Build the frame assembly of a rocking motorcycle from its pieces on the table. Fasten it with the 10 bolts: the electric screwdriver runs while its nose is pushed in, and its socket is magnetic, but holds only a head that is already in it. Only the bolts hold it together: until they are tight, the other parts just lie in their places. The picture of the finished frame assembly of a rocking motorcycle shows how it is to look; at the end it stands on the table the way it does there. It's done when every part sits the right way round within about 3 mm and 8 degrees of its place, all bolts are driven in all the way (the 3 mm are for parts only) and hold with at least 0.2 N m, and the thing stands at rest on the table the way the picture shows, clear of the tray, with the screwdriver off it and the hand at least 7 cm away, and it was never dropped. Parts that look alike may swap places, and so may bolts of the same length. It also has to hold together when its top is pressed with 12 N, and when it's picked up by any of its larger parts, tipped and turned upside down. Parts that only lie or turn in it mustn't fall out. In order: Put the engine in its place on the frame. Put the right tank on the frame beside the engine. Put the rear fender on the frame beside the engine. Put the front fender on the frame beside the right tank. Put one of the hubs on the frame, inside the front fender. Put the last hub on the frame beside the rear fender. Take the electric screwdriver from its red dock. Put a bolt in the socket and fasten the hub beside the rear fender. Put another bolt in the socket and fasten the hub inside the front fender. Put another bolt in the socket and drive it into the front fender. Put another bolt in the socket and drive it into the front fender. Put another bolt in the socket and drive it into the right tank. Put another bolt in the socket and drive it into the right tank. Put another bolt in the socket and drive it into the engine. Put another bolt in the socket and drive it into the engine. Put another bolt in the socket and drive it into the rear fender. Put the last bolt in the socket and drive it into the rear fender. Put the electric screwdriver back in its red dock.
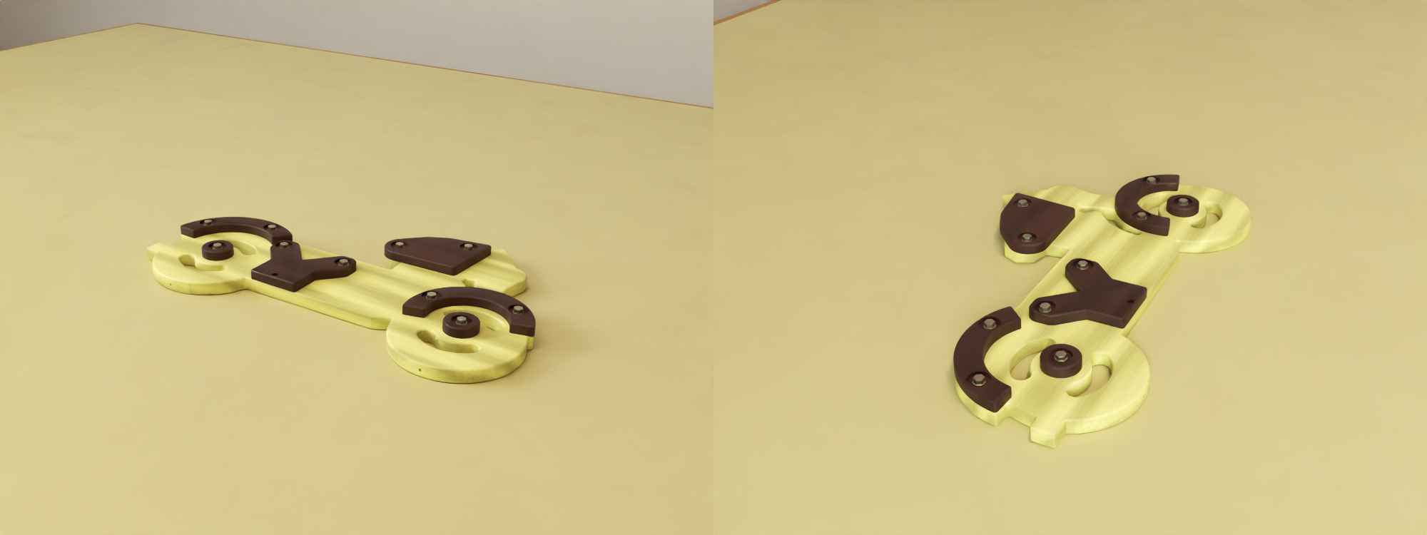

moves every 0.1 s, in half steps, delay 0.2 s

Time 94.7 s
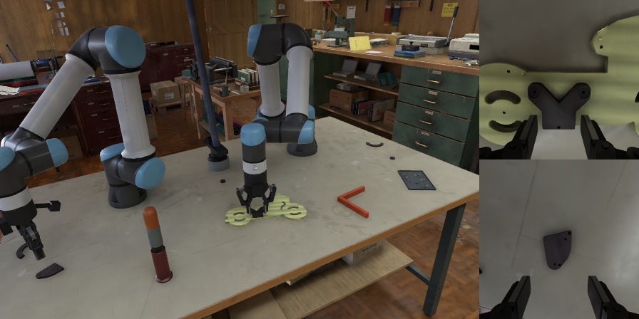C525 R345644431500600500572500431061 L503656487500600499599500511047

R508554510501500502500 L513448506
R505538503 L512466504
R503524501 L508482504
R500516500
R499512498
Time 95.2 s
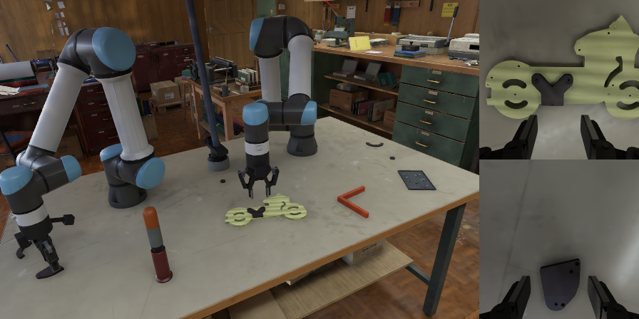C525 R349659435500600500572500431061 L506641489500600499599500511047

R499508498
R500504500 L500500500
hold
hold
R500500500500500500460
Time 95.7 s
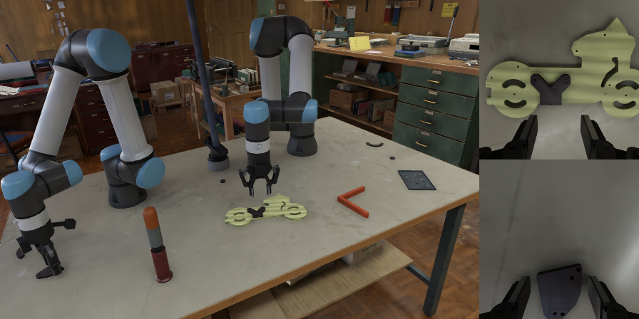C525 R348662435500600500572500431061 L506640489500600499599500511047

R500500500500500500460
R500500500500500500460
R500502500500500500490
R500502500500500500490
R500502500500500500490
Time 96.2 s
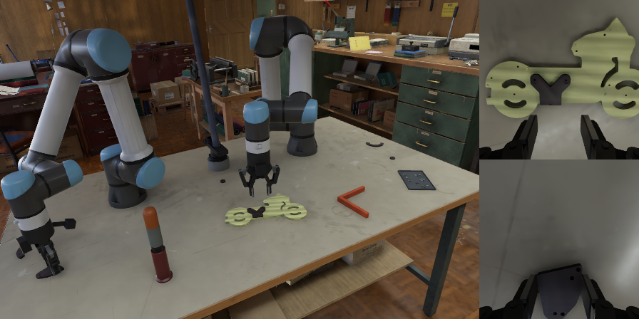C525 R348662435500600500572500431045 L506640489500600499599500511047

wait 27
R500498500 L500498500
R500484500502500499500 L495488504495504497500
R503464501504502501500 L489474506488508496500
R514438504511502502500 L480454511477516493500
R529418509518502504500 L475440513466524488529
R542408513525504504500 L471432514457530485500
R553408518527504504500 L471434514454532484500
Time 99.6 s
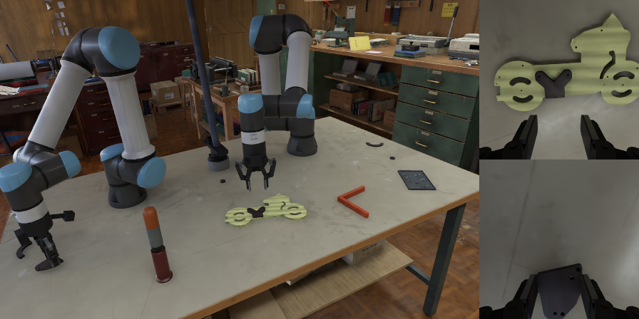C525 R352650436498600507571506430045 L503631491504598483600495500054

R560412520531504504500 L471436514454534484500
R564414521534504506500 L470436512452534483500
R566418520535506505500 L470436510450534483500
R566420520535506505500 L469436508452534484500
R567418522537506504500 L467432509452534484500
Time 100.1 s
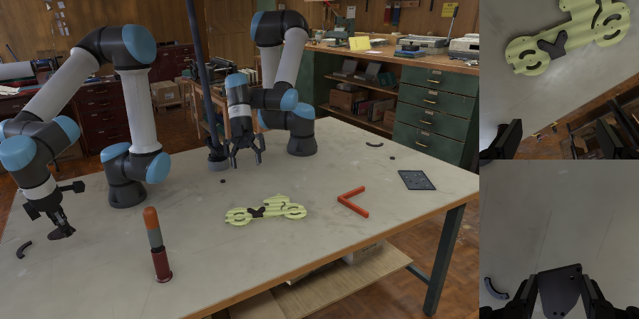C525 R367627441494594533567528432045 L495613494506581441594475475076

R567420522537506504500 L464432506454532484500
R567422522540506505500 L465442495461526486500
R567422522540506505500 L469456483469520489500
R565424522540506505500 L479480475481514494500
R565424522542508507500 L492502475490506497500
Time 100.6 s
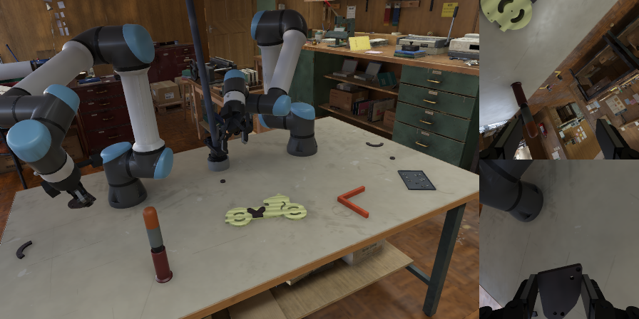C525 R386605447491579561562552441045 L486597495495554416581453465076

R568424521544508506500 L499508484
R570424520544508506500
R575430521542508507500 L499500498
R582438523542508507500
R587450527542506507500
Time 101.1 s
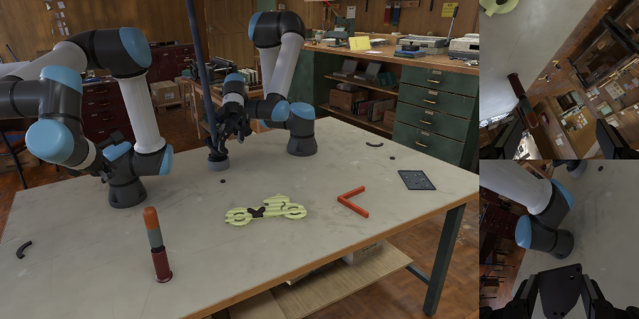C525 R404585453491552585555573460045 L485597491494550414579450465076

R594464527542506507500
R598480526542508507500
R599496523542508507500
R597512524541508507500
R595526525539508508500
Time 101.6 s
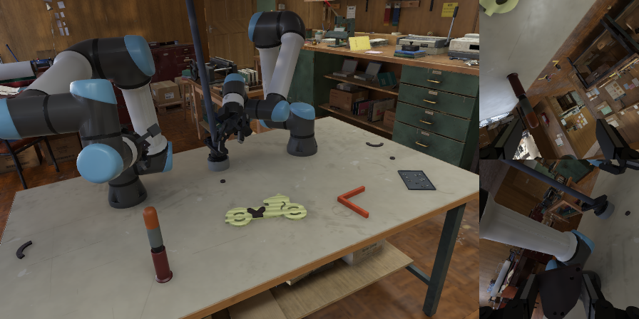C525 R429576460493518598549586487045 L485597491494550414579450465076

R592538524539508508500
R591544524536508507500
R591550524536508507500
R591550524534508507500
R591552524532506506500
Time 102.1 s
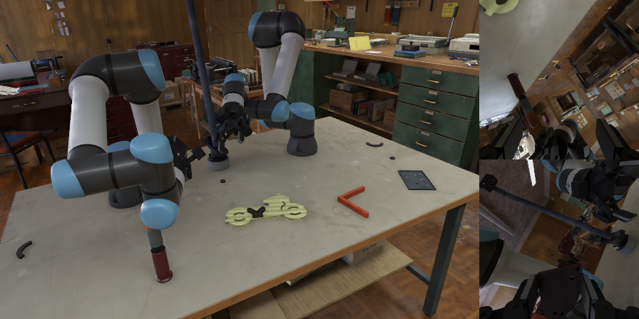C525 R451584466498487599544589512045 L485597491494550414579450465076

R591550526530506507500
R590548529530506507500
R589546531527506506500
R581538534523506505500
R567528536518506504500
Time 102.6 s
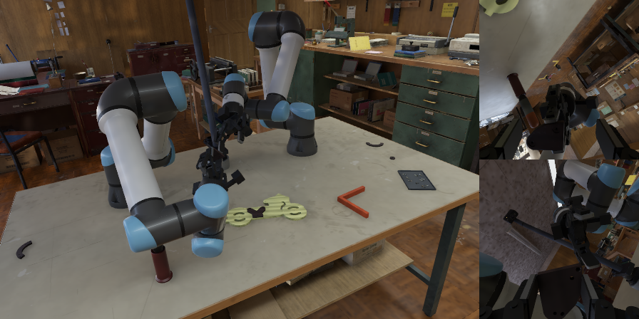C525 R476597473503460592540584535045 L485597491494550414579450465076

R543512534512504504500
R520500529507502502500
R506496519503502501500
hold
hold
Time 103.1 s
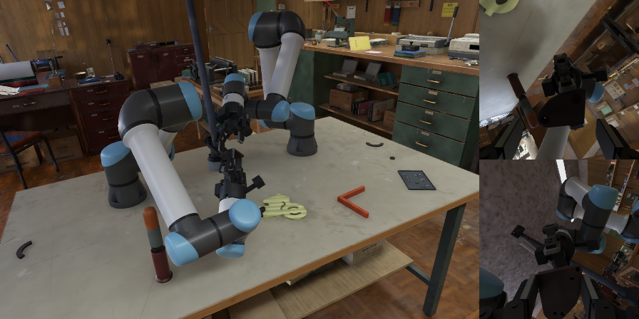C525 R488601481506449586540580544045 L485597491494550414579450465076

hold
hold
hold
hold
hold
hold
hold
hold
hold
hold
hold
hold
hold
hold
R500500500
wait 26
L499502498
L497506492
L497508484498502501500
L495510480
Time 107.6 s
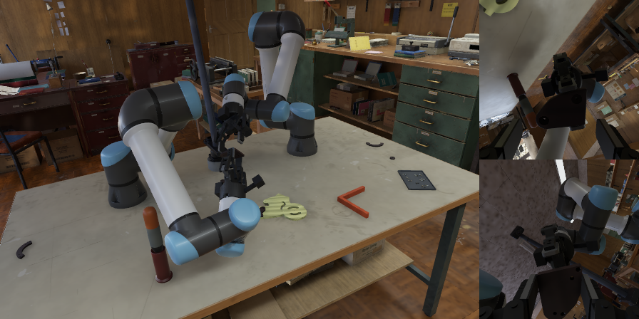C525 R488601482507450586540581544045 L484598491494550414579450465076

L497512480498500501500
L499508484
L499506490
L501504496
hold
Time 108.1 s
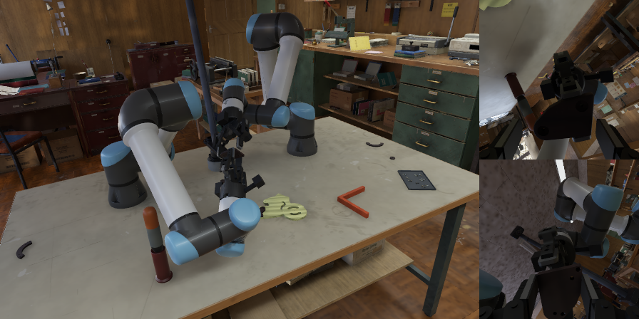C525 R488601482507450586539581544045 L483600486493549413579450465076

hold
hold
L500500500500500500460
L500500500500500500460
L498500501500500500460
L496502499500500500490
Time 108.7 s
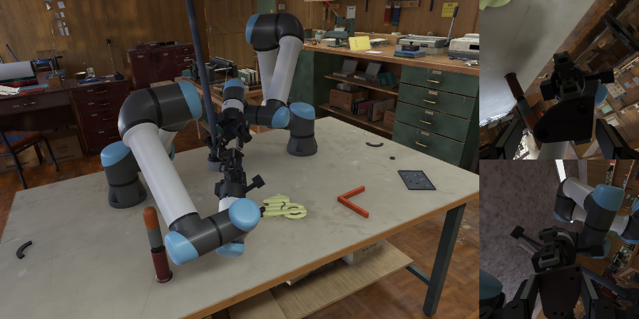C525 R488601481507450586540581544045 L484600486494549413580450466060

L496504499501502502490
L497504499503502501490
hold
hold
hold
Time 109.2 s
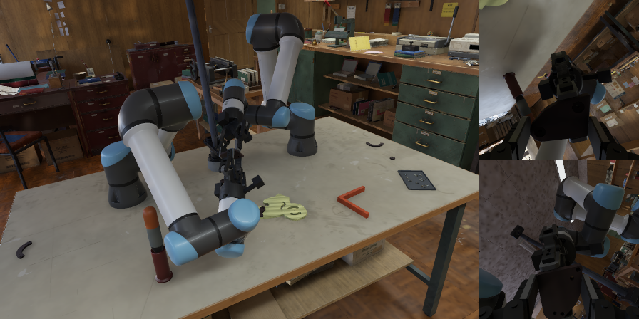C525 R488601481507449586539581544045 L484600486494549413579450466060

L496504499
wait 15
R503498503500500500514
R502498506500500500512 L501504496500500500490
R501498504500500500500 L501502496501502502460
L500500500501502502460
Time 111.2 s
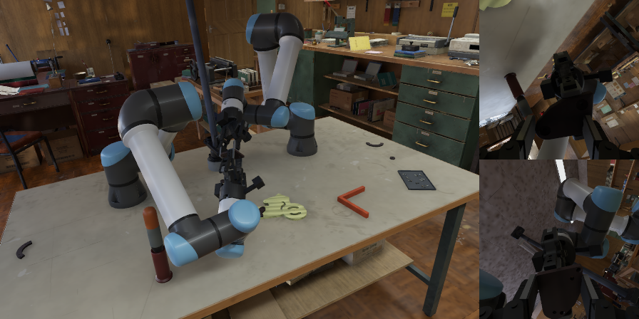C525 R488601481507449586539581544051 L483600486494549413579450466050

R500500500 L500500500500500500475
hold
hold
hold
hold
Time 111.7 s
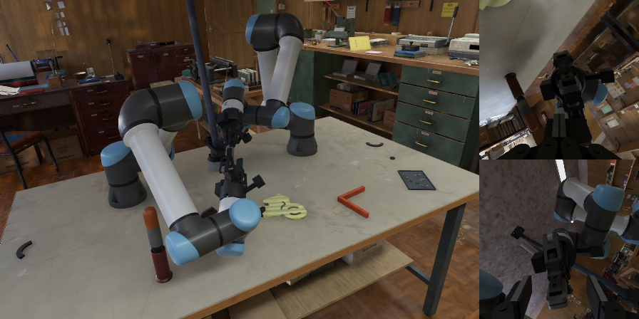C525 R488601482507449586539581544058 L484601486493549413579450465000

hold
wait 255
R498504494 L499498504
R498510482499500498500 L501492515
R495518474496494489500 L503484528
R488526472488482472500 L508474544
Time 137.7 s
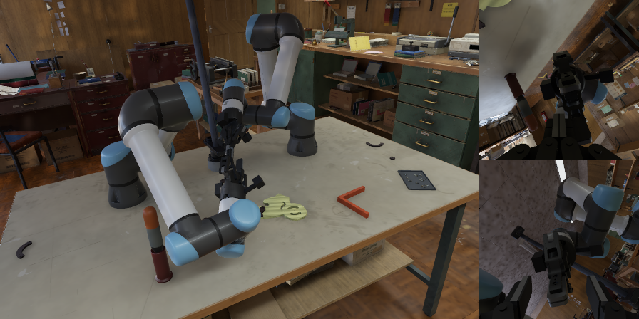C525 R488602480507449586540580544058 L484600487493549413579450465000

R482530479483474457500 L511472551
R479532488481470450500 L515476552
R476530498480470448503 L515482539
R475528502480468448500 L513488525
R476528504478468448500 L507494515
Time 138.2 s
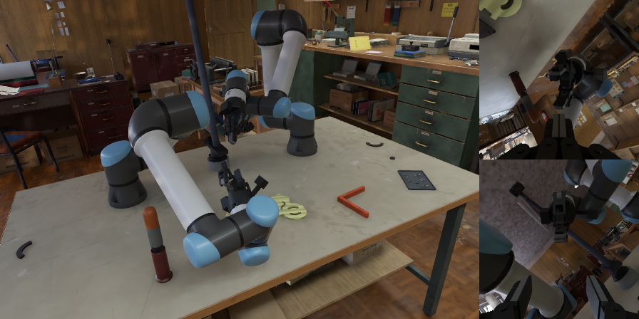C525 R483610475472468590559569543062 L487593499493549413579450465000

R477526506478468446500
R477524506478468446500 L500500500
R477524506478468446500
R479524507478468446500
R479524507478468446500 L500500500
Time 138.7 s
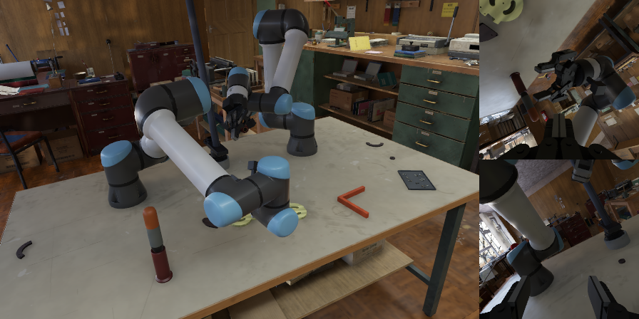C525 R477616476443502582572548549061 L488593501493549413579450465000

R481522506476468447500
R481522506476468447500
R484522508476468447500
R484524508477468444500
R483524506478470446500
